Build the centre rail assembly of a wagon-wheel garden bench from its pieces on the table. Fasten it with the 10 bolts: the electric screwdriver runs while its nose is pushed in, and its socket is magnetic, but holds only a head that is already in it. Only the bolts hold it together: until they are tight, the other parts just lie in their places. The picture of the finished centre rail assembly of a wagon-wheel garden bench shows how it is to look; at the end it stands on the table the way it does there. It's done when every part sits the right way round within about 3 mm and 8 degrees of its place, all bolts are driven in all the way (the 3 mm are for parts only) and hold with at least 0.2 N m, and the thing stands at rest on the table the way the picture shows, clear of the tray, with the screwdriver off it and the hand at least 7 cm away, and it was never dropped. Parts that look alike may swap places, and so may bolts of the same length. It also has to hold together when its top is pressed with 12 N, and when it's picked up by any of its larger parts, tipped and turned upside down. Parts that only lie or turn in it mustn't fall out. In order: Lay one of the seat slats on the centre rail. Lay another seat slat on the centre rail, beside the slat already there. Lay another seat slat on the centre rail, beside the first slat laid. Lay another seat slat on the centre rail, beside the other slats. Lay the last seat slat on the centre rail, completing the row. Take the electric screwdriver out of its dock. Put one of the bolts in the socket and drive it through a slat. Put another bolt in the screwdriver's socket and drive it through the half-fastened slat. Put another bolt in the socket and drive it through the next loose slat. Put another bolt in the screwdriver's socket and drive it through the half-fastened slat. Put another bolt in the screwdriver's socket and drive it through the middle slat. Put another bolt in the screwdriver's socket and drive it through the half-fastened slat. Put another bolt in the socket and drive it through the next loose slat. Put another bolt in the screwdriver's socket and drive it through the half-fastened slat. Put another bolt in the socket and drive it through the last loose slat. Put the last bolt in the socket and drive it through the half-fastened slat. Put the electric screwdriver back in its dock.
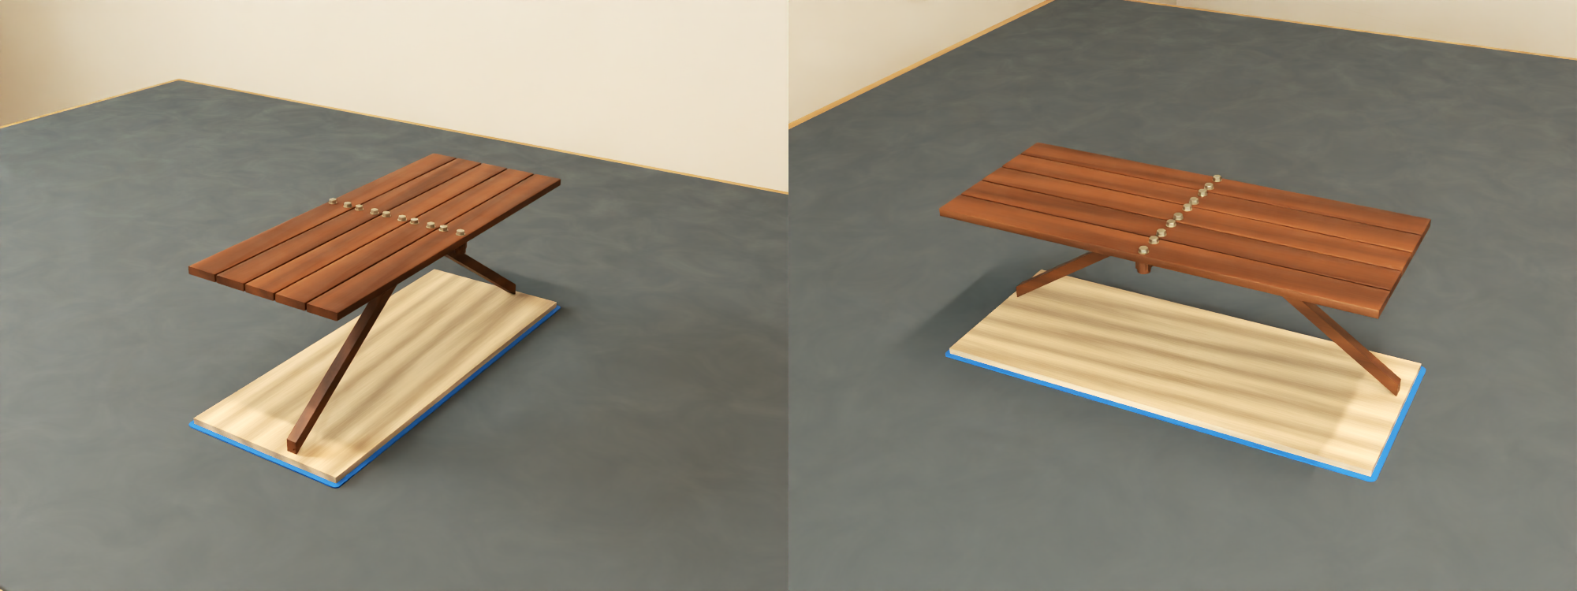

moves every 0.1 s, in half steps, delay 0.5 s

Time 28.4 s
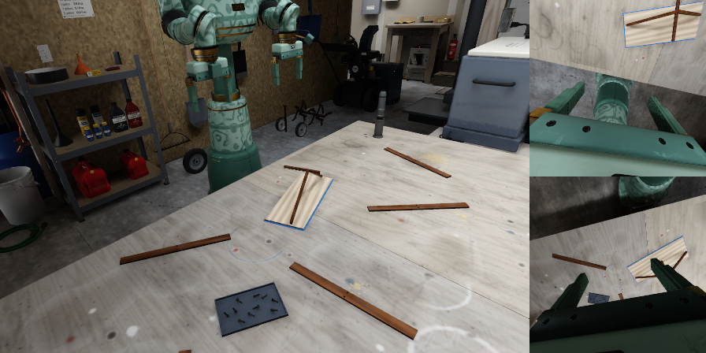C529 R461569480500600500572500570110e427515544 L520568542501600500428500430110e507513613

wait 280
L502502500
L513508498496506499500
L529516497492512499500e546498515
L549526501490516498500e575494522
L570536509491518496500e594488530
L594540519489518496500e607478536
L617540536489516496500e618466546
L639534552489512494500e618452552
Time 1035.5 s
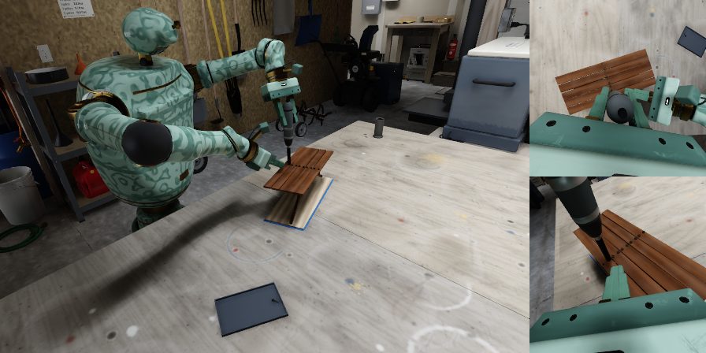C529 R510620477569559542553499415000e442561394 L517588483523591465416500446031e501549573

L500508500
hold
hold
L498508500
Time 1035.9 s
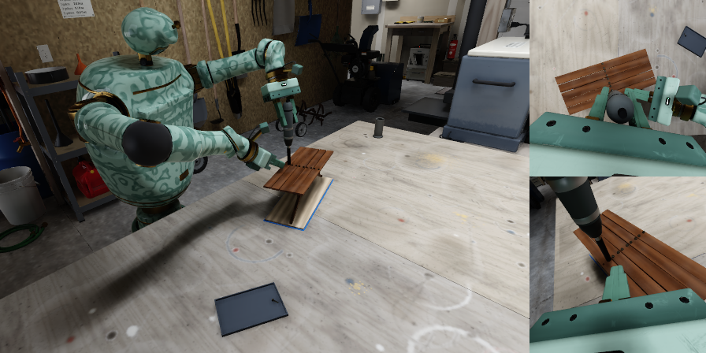C529 R510620477569558542553499415000e442561394 L517588483523591465416500446031e501549573

hold
L498508500
L498508500
hold
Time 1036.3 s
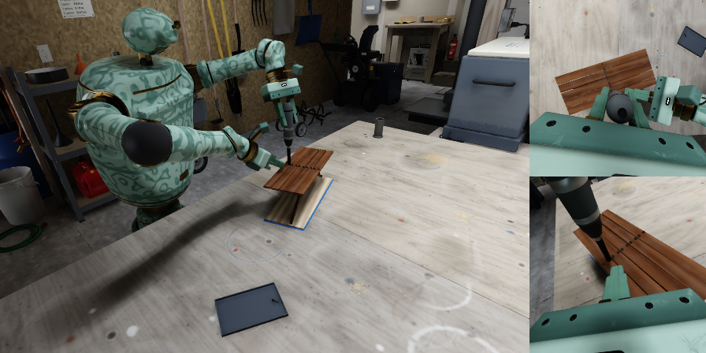C529 R510620477569558542553499415000e442561394 L517588483523591465416500446031e501550573

hold
hold
hold
L500510500
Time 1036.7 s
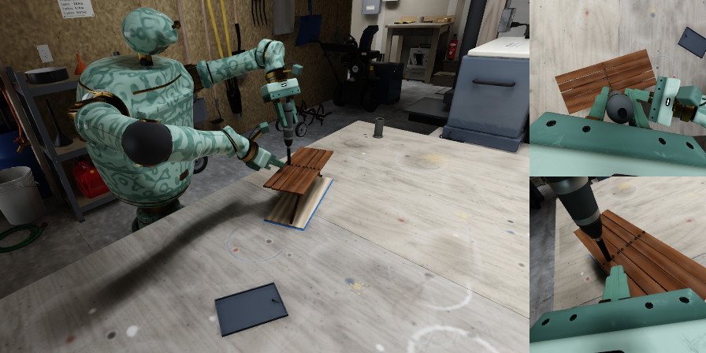C529 R510620477569558542553499415000e442561394 L517588483523591465416500446031e501549573

hold
L498508500
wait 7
Le498492502
hold
hold
hold
L500508500
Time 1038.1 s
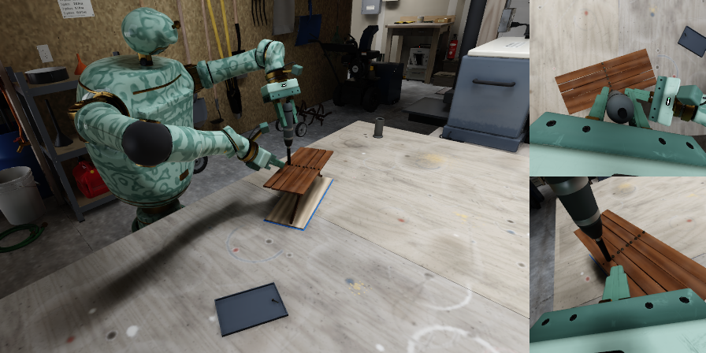C529 R510620477569558542553499415000e442561394 L517588483523591465416500446031e501550573

hold
hold
hold
hold
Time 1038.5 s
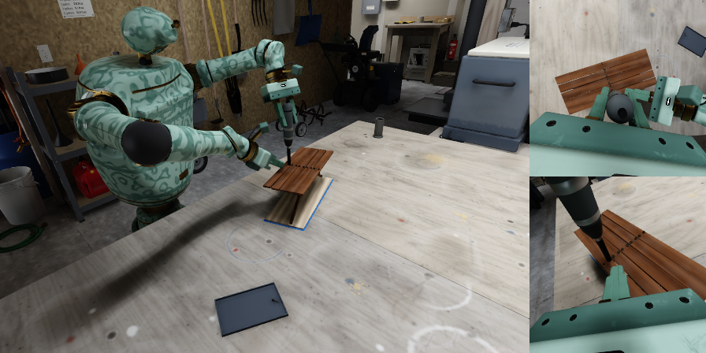C529 R510620477569558542553499415000e442560394 L517588483523591465416501446031e501548574

hold
hold
hold
hold
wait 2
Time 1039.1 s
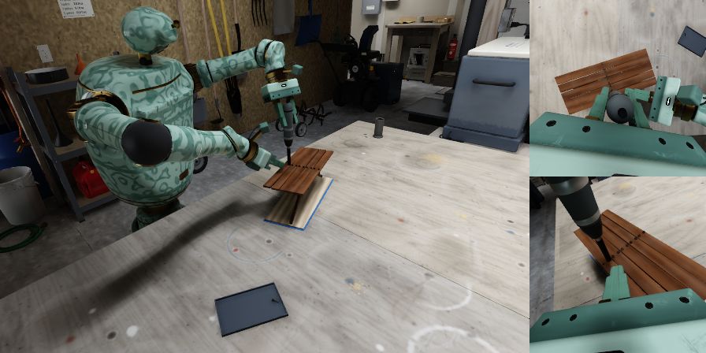C529 R510620477569558542553499415000e442560394 L517588483523591465416500446031e501548574

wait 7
R500504500
R502508500
R502510500
R500510500
R500508500
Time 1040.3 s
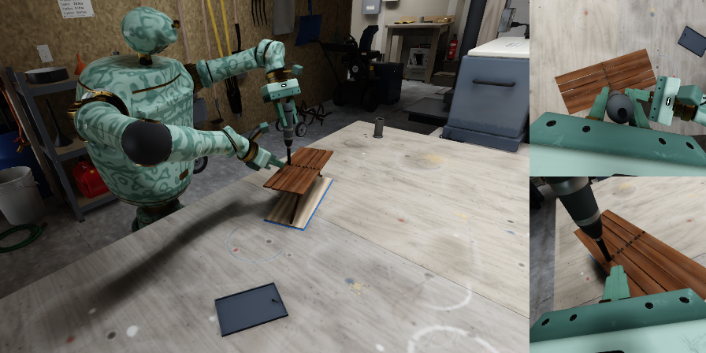C529 R510620477569558542553499415000e442560394 L517588483523591465416500446031e501548574

R500508500
R500510502
R500500500 L500498500500500500500
hold
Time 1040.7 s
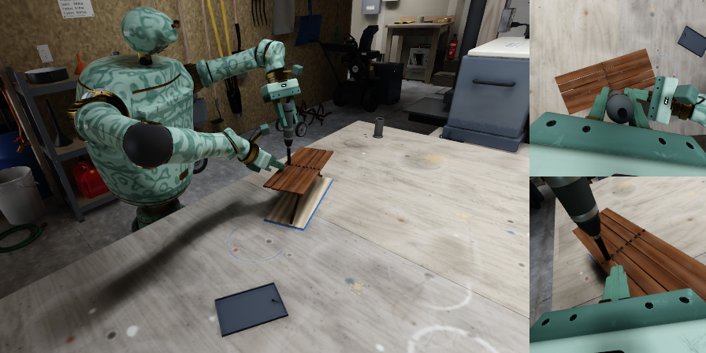C529 R510622477569559542553499415000e442562394 L517588483523591465416500446031e501548574

hold
hold
hold
hold
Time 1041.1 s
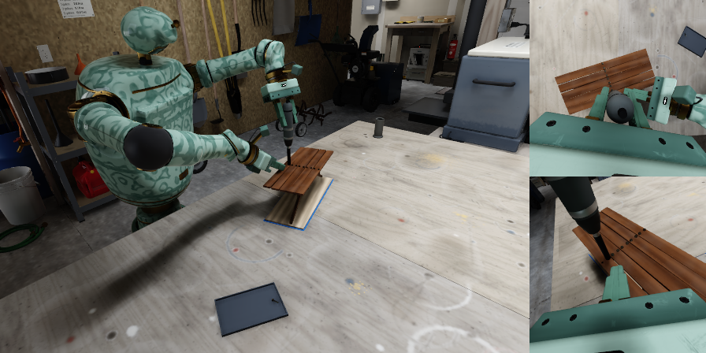C529 R510622477570558543553499415000e442563394 L517588483523591465416500446031e501548574

hold
hold
hold
hold
L500500500
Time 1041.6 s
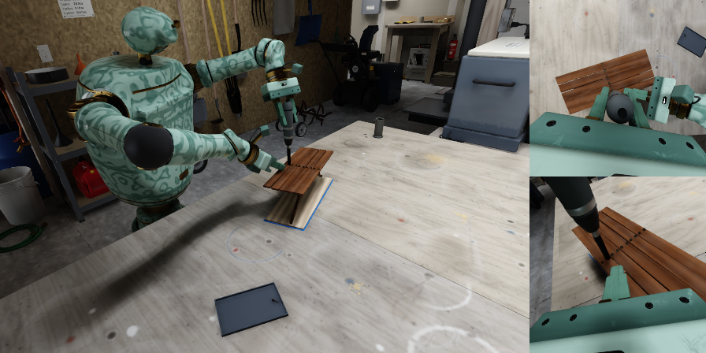C529 R510622477569558542553499415000e442562394 L517588483523591465416500446031e501548574

R500502500 L500496500
L500488498
L500480498
R498502500 L500468500
L497464504
L498470502
hold
L500496500
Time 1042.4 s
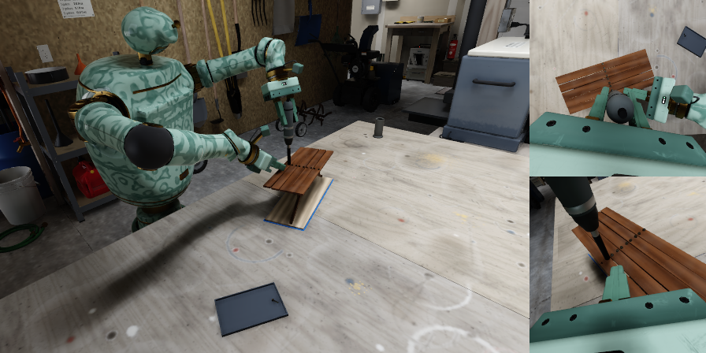C529 R511622477569558543553499415000e442563394 L518586483522591465416500446031e500547573

hold
hold
hold
hold
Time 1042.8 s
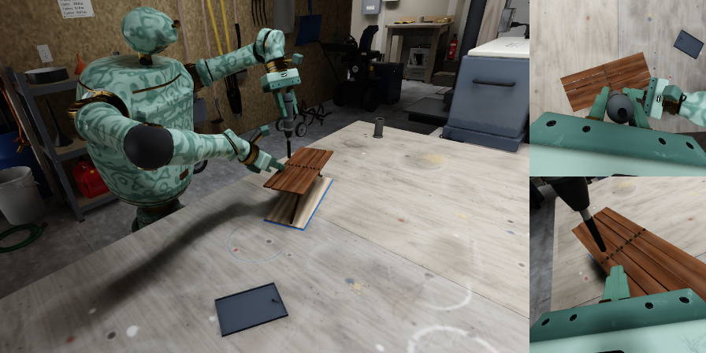C529 R510622477569558542553499415000e442563394 L517581483523591465416500446031e500544573

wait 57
R498500500500500502514
R494488497500500502506 L498492500
R493474493 L500484498
R489456482506510503506 L508476489500500498500
R488446467513524506500 L518470479499500496500
R493458452522540512500 L526466468
R499480441529552518500 L534462461498500498500
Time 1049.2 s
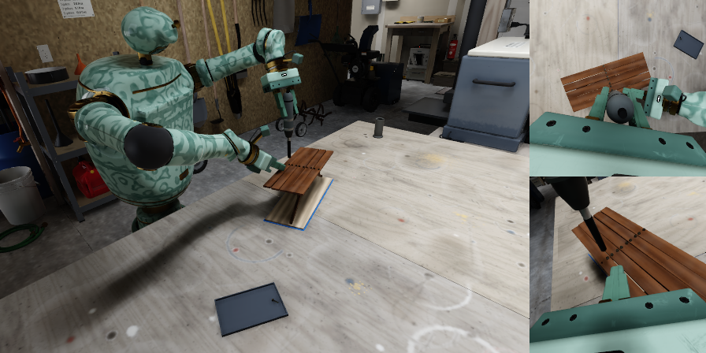C529 R510622477569558543553499415009e442562394 L518581483523591465416500446031e500544573

R499492437533558518500 L534462459
R497498438534558516500 L532462459
R495500440534558516500 L527464466500500500500
R493502438534560516500 L521468473502500502500
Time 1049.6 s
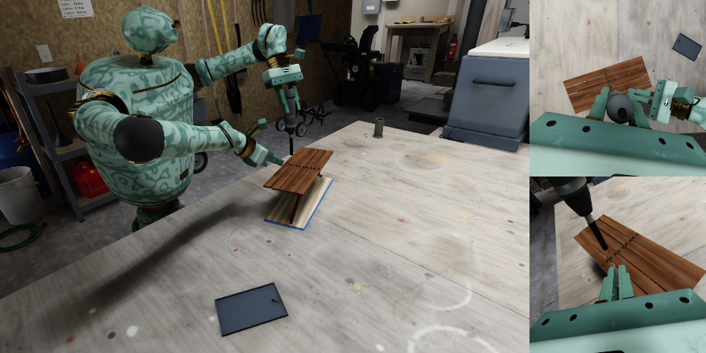C529 R509614473571559539546505411005e438557391 L520577481524591465416501446031e499542570

R495502438534560514500 L516476481
R495502438534558514500 L510484488500500502500
R495504436534558514500 L505490495
R495508436534560512500
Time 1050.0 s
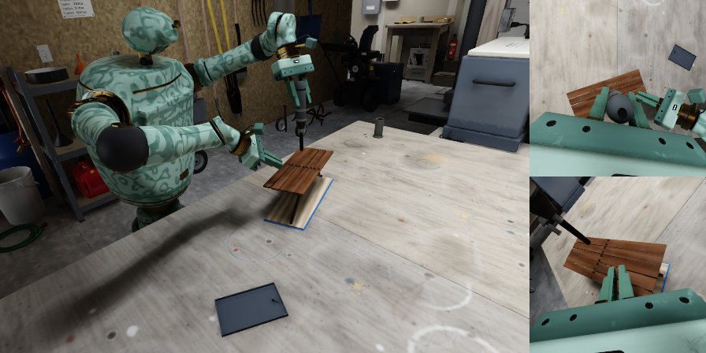C529 R508611460576560524506530405005e432560386 L527569472524590465416501446031e499539559

R495512438534560512500e487500494
R496512442535560510500
R497512440533560510500
R495516440533560510503
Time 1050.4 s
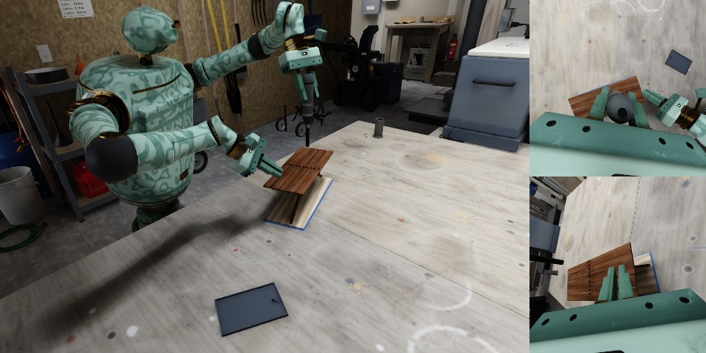C529 R507612447576565507463551423005e428563383 L531565468522591465416500446031e497537552

R495516440533562510500
R493518440533562510503
R490518441531560510500
R488520443531562510503e493494495
